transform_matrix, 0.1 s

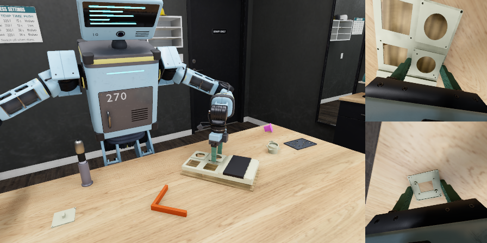R 424 -585 772, 0 0 -100, -68 73 0, 70. L 407 314 821, -1 -5 -100, -58 81 -4, 73. Base. Camera 1159 -225 1294, -85 42 -31, 46 89 -5
right matrix: -0.731 -0.683 0.002 0.424 -0.683 0.731 0.002 -0.585 -0.003 0.000 -1.000 0.772; gripper: 0.070
left matrix: -0.814 -0.581 -0.009 0.407 -0.580 0.813 -0.053 0.314 0.038 -0.038 -0.999 0.821; gripper: 0.073
base: 0.000 0.000 0.000

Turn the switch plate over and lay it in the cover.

right matrix: -0.730 -0.683 0.003 0.424 -0.683 0.730 0.002 -0.584 -0.003 -0.001 -1.000 0.771; gripper: 0.056
left matrix: -0.814 -0.581 -0.008 0.407 -0.581 0.813 -0.025 0.315 0.021 -0.016 -1.000 0.820; gripper: 0.059
